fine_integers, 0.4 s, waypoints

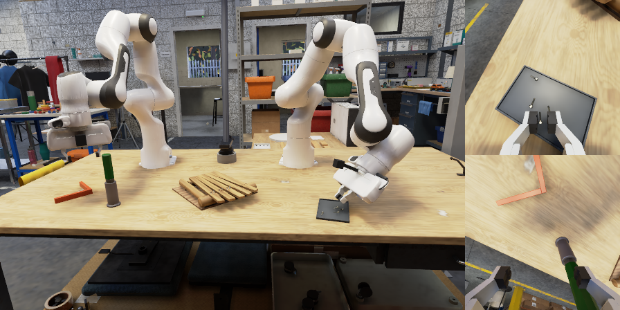R 521 -441 179, 1 0 -100, -56 83 0, 80. L 564 440 46, 19 -70 -68, -97 -24 -3, 12. Camera 1460 198 436, -96 -11 -26, -10 99 -4
52097,-44090,17873,-9236,29955,-22,7959,56380,44016,4643,19695,-15688,8826,1185

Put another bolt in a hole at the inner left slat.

52096,-44063,17885,-9153,29911,47,7959,56486,44579,4433,20020,-15115,8777,1185
